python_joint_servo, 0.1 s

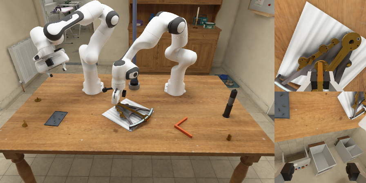R joints -62 -43 22 157 51 76 -71, 378 -475 330, 36 43 -83, -20 90 38, 80. L joints 37 21 18 127 -3 30 -43, 380 -105 124, -3 -9 -100, -99 15 2, 7. Camera 1387 28 822, -85 0 -53, -1 100 1
right.servo_j([-1.075, -0.755, 0.392, 2.749, 0.889, 1.321, -1.245])
right.gripper.move(0.080)
left.servo_j([0.645, 0.370, 0.306, 2.208, -0.055, 0.531, -0.743])
left.gripper.move(0.007)

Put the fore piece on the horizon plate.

right.servo_j([-1.203, -0.728, 0.398, 2.705, 0.746, 1.349, -1.086])
left.servo_j([0.711, 0.431, 0.259, 2.184, -0.192, 0.538, -0.729])
left.gripper.move(0.004)
